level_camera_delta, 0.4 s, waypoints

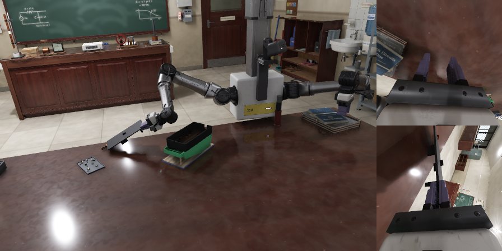R -294 653 1484, -90 40 17, -42 -90 -12, 5. L 765 578 1366, 1 100 -1, -68 0 -73, 39. Base. Camera 779, -2 41 91, 100 6 0

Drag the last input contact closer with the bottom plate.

R586496522501501498495 L500500500 B500500500
